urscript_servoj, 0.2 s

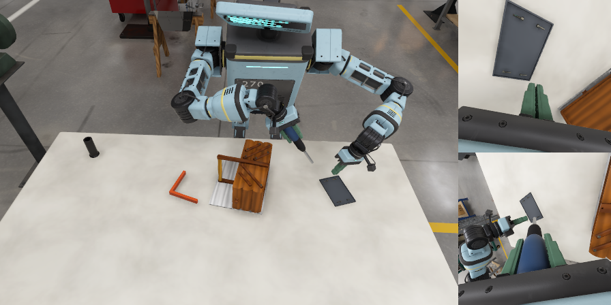R joints 104 13 -69 98 88 -76 83, 450 101 1063, 0 56 -83, 0 -83 -56, 34. L joints 71 68 -61 110 91 -71 59, 430 305 858, 0 -38 -93, 42 -84 34, 2. Torso joints 441. Base. Camera 1283 -98 1823, -70 -4 -71, -5 100 0
servoj([1.8103, 0.2290, -1.2081, 1.7129, 1.5343, -1.3205, 1.4409]) # right
rq_move(176) # right
servoj([1.2345, 1.1896, -1.0668, 1.9152, 1.5866, -1.2469, 1.0378]) # left
rq_move(251) # left
set_torso([0.441])
set_base([0.000, 0.000, 0.0000])

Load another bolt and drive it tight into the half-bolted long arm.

servoj([1.7183, 0.2299, -1.2097, 1.7983, 1.4496, -1.1934, 1.4900]) # right
rq_move(254) # right
servoj([1.2077, 1.2218, -1.0396, 1.9109, 1.6669, -1.2123, 1.2601]) # left
rq_move(255) # left
